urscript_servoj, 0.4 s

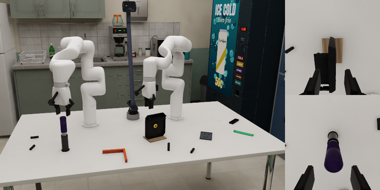R joints 1 -14 -22 128 -6 65 15, 430 -490 244, 0 0 -100, -55 -83 0, 60. L joints 39 -4 3 119 0 65 -32, 394 28 242, 0 0 -100, -96 -27 0, 40. Camera 1999 -380 785, -94 21 -28, 22 98 0
servoj([0.0145, -0.2522, -0.3883, 2.2372, -0.1061, 1.1377, 0.2642]) # right
rq_move(83) # right
servoj([0.6845, -0.0747, 0.0507, 2.0837, 0.0036, 1.1295, -0.5646]) # left
rq_move(141) # left

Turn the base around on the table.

servoj([0.6655, -0.1288, 0.0340, 2.1940, 0.0058, 1.0766, -0.6032]) # left
